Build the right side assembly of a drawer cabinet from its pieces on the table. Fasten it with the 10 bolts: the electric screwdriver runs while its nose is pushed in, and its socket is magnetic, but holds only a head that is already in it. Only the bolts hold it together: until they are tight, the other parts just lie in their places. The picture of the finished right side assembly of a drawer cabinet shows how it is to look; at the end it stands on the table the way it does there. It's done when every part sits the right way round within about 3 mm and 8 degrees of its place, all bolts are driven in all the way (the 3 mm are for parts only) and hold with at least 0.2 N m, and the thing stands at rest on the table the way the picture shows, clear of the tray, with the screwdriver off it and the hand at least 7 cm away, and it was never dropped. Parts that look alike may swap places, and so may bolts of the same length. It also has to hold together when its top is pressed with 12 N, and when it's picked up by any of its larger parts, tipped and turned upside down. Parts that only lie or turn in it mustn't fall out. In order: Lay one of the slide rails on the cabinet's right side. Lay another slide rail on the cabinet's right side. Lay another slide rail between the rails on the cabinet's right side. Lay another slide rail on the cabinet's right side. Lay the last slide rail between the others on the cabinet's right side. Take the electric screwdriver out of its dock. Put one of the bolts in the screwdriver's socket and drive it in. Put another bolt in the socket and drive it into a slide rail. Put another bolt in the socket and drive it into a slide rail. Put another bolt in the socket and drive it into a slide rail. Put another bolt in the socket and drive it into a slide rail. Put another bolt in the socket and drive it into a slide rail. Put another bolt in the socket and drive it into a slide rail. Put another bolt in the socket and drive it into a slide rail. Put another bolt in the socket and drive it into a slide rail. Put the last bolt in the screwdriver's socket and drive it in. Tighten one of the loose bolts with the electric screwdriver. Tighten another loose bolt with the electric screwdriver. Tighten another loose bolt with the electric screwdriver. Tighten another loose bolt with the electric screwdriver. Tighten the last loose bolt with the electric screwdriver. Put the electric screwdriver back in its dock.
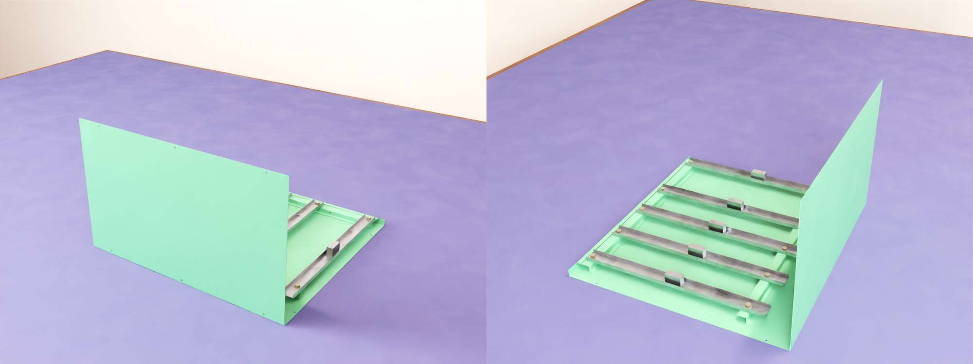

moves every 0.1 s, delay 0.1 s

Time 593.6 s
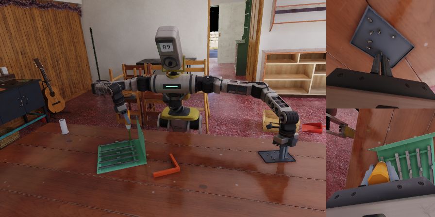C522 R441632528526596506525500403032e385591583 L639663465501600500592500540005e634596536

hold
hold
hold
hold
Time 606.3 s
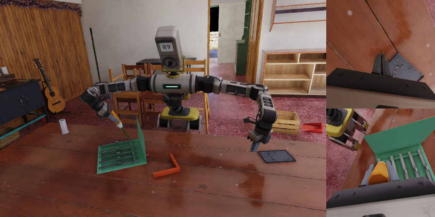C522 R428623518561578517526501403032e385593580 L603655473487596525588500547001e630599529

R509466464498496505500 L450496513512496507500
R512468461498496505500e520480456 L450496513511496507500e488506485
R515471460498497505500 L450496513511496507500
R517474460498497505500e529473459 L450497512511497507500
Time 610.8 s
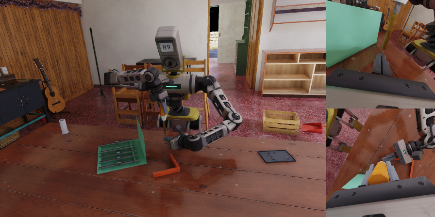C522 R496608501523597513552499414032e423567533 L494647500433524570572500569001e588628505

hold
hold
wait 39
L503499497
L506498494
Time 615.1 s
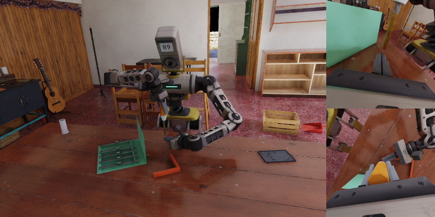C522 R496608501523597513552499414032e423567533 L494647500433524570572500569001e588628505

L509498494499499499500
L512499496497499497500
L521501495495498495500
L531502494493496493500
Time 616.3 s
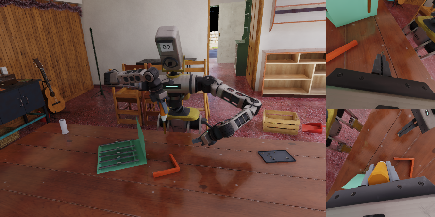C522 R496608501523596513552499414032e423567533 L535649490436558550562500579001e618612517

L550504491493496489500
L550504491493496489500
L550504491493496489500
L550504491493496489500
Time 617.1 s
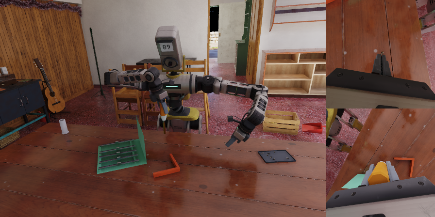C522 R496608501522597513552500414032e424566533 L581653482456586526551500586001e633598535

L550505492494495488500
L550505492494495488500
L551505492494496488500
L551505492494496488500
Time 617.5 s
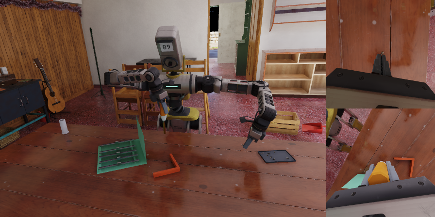C522 R496608501522597513552500414032e424566533 L600654479468593517545499589001e635594539

L551505492494496488500
L551505492495496488500
L551506492495495488500
L548507492495495488500
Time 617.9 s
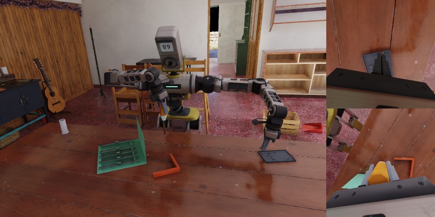C522 R496608501522597513552500414032e424566533 L622657475484598507540500592001e636592542

L541508494496497490500
L531510495497498493500
L518511497499498496500
L507510499499499498500
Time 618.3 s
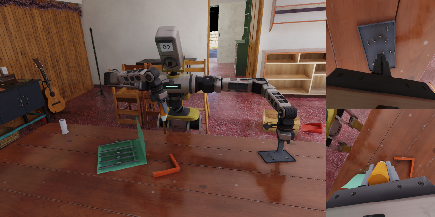C522 R496608501522597513552500414032e424566533 L641661472498600501534500594001e636593542

hold
L500501500
hold
hold
hold
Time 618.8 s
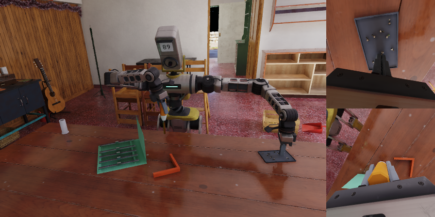C522 R496608501522597513552500414032e424566533 L642663472499600500534500594001e636593542

hold
L500501500
L500503500
L499505501
L499505501
L500503500
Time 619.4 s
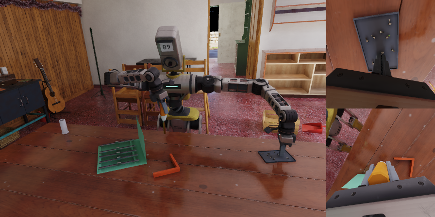C522 R496608501522597513552500414032e424566533 L641665472499600500534500594001e636593542

L500503500
L500504500
L500504500
L500500500
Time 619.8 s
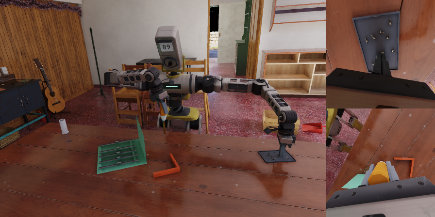C522 R496608502522597513552500414032e424566533 L642665472499600500534500594001e636593542

hold
hold
hold
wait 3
L500500500500500500515
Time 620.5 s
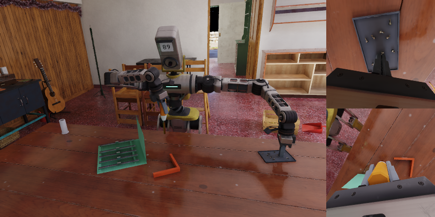C522 R496608501522597513552500414032e424566533 L642665472499600500534500594001e636593542

L500500500500500500508
hold
hold
hold
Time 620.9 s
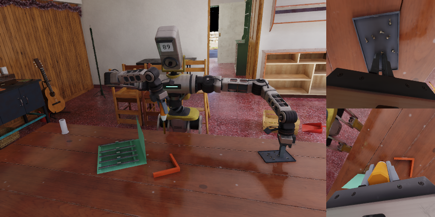C522 R496608501522597513552500414032e424566533 L642665472499600500534500594009e636593542

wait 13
L500499500
L500497500
L500494500
L500491500
L500489500500497500500
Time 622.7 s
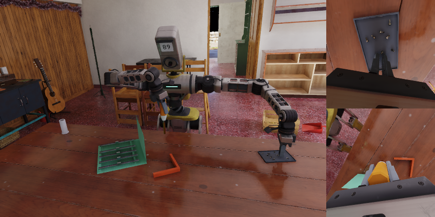C522 R496608501522597513552500414032e424566533 L641663472499600500534500594009e636593542

L500488500500493500500
L499488501500485500500
L498488502500476500503
L497488502500469500500
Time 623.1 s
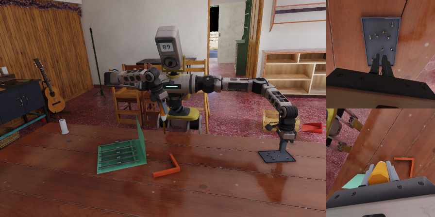C522 R496608501522597513552500414032e424566533 L641658472499600500512500599012e637591544

L497488502500466500500
L497488503500465500500
L497488504500465500500
L496488504500465500500
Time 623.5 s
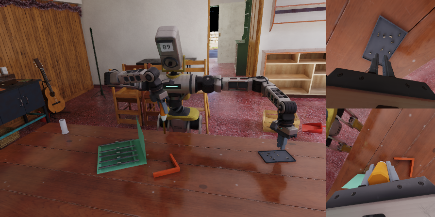C522 R496608501522597513552500414032e424566533 L640652474500600500462500592012e637589546

L496489504500464500500
L495490504500464500500
L495490505500465500500
L495490506500465500500
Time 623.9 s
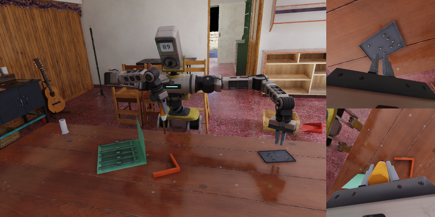C522 R496608501522597513552500414032e424566533 L638648475500600500424500565012e638588547

L495490505500464500500
L496492504500465501500
L497494504500468501500
L498496503501476500500
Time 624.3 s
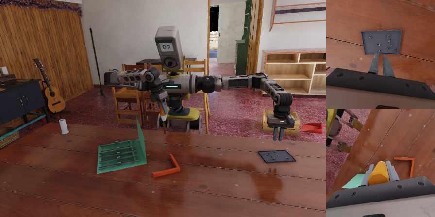C522 R496608501522597513552500414032e424566533 L636644478500600500401500514012e638585550

L498497501501485500500
L499499500500493500500
hold
hold
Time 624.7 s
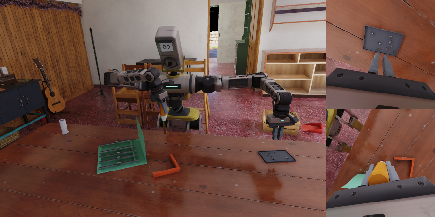C522 R496608501522597513552500414032e424566533 L635643478500600500400500499012e638585550

hold
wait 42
L500499500500504500500
L501499499500510500497
L502501498500520500506
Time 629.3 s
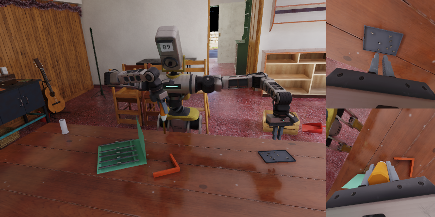C522 R496608501522597513552500414032e424566533 L636643478500600500400500507007e638585550

L504504496500528500500
L504507495500533500500
L504509495500535500500
L504510496500536500500
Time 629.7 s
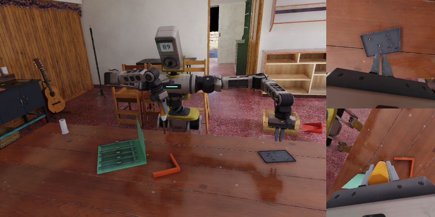C522 R496608501522597513552500414032e424566533 L637646476500600500414500551008e638587548

L504510497500536500500
L504510497500536500500
L503510496500536500500
L503511496500536500500
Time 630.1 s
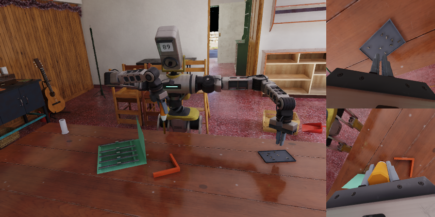C522 R496608501522597513552500414032e424566533 L639650474500600500452500588008e637589546

L502511497500536500500
L503511498500536500500
L502511498500536500500
L501511498500535500500
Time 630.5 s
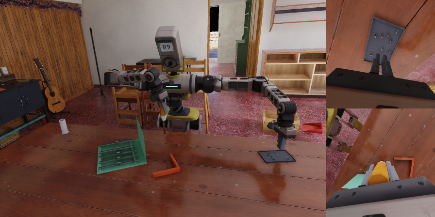C522 R496608501522597513552500414032e424566533 L640655473500600500497500600008e637590545

L501511499500533500500
L501511499500526500500
L501510500499517500500
L500509500499508500500
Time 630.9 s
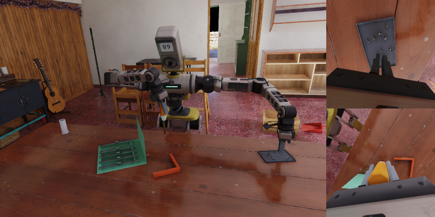C522 R496608501522597513552500414032e424566533 L640660472500600500541500591008e637591543

L500507500
L500505500
L501503500
hold
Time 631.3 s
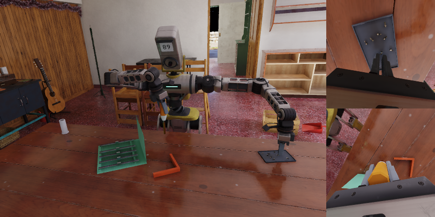C522 R496608501522597513552500414032e424566533 L640662472500600500543500590008e637592543

L500501500
hold
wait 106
L500501500
L500503500
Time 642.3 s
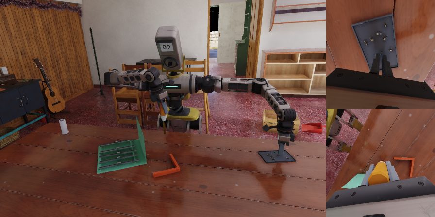C522 R496608501522597513552500414032e424566533 L640663472500600500543500590008e637592543

L499505500
L499505500
L500504500
L500503500
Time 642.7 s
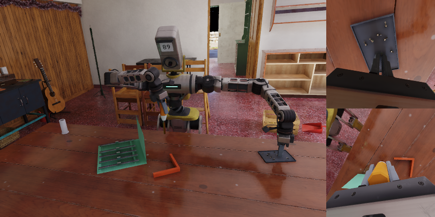C522 R496608501522597513552500414032e424566533 L640664472500600500543500590008e636592543

L500504500
L500504500
L500505500
L500501500
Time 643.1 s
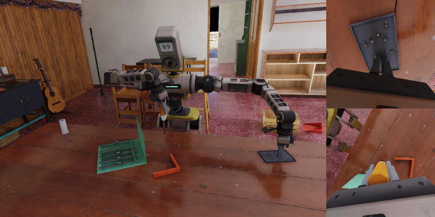C522 R496608502522597513552500414032e424566533 L640665472500600499543501590008e636593542

hold
hold
hold
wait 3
L500501500500500500492
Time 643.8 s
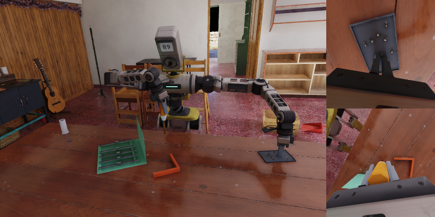C522 R496608501522597513552500414032e424566533 L640665472500600500543500590008e636593542

hold
hold
hold
hold
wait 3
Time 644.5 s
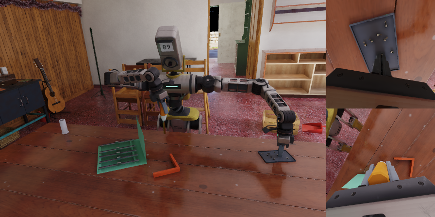C522 R496608501522597513552500414032e424566533 L640665472500600500543500590002e636593542

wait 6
L500500499
L500495500
L498490500
L488485502500500502500
L474484504502501504500
L460486507504502507500
